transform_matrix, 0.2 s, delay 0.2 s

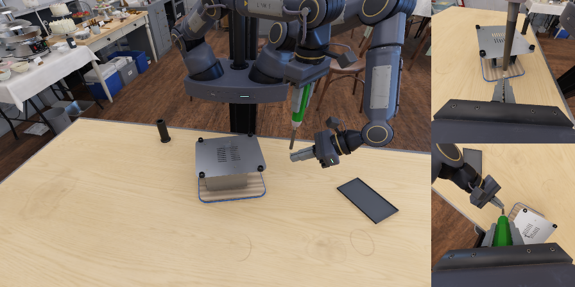R 462 256 327, 0 -1 -100, 78 -63 0, 27. L 461 270 133, 0 -84 -54, -100 0 0, 2. Camera 1000 199 657, -71 -25 -66, -26 96 -8
right matrix: 0.625 0.780 0.000 0.462 0.780 -0.625 -0.007 0.256 -0.005 0.005 -1.000 0.327; gripper: 0.027
left matrix: 0.002 -1.000 0.004 0.461 -0.544 -0.004 -0.839 0.270 0.839 0.000 -0.544 0.133; gripper: 0.002

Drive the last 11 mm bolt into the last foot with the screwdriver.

right matrix: 0.619 0.786 0.005 0.464 0.786 -0.619 0.000 0.263 0.003 0.004 -1.000 0.328; gripper: 0.000
left matrix: 0.002 -1.000 0.003 0.461 -0.544 -0.004 -0.839 0.270 0.839 0.000 -0.544 0.133; gripper: 0.000
